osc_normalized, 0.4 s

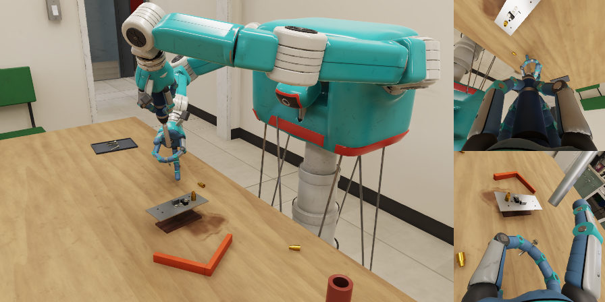R 429 -158 857, 50 71 -50, 73 -65 -20, 0, tips 0 -4 111, 84 0 117, 0 5 111, -85 0 117. L 483 -64 1051, -28 -42 -86, 93 8 -35, 23, tips 0 17 123, 19 0 122, 0 -19 122, -18 0 123. Base. Camera 860 783 1315, -51 -77 -38, -83 55 1

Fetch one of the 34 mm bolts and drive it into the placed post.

[0.000, 0.000, 0.000, 0.000, 0.000, 0.000, 1.00, 0.000, 0.000, 0.000, 0.000, 0.000, 0.000, 0.000, 0.000, 0.000, 0.000, 0.000, 0.000, -0.044, -0.064, -0.186, 0.099, 0.131, 0.292, 0.87, 0.000, 0.000, 0.000, 0.000, 0.000, 0.006, 0.000, 0.000, 0.006, 0.000, 0.000, 0.000, 0.000, 0.000, 0.000]
